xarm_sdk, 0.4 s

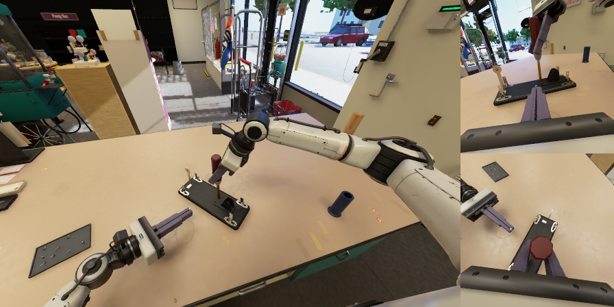R 531 -58 152, 24 44 -87, 87 -49 0, 30. L 467 54 60, 51 -83 -21, -85 -53 2, 2. Base. Head -14 40. Camera 152 -21 572, 75 -19 -64, -25 -97 0
right.set_servo_cartesian([531.0, -58.2, 152.5, -179.8, -30.0, 60.8])
right.set_gripper_position(202)
left.set_servo_cartesian([466.8, 54.3, 59.6, 173.6, -77.7, -52.0])
left.set_gripper_position(10)
base.move(0.0, 0.0, 0.0)
head.move(-14.3, 39.7)

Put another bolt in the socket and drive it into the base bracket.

right.set_servo_cartesian([531.1, -57.8, 147.6, -179.9, -30.1, 60.8])
right.set_gripper_position(0)
left.set_servo_cartesian([466.5, 49.4, 59.6, 178.7, -79.0, -57.3])
left.set_gripper_position(0)
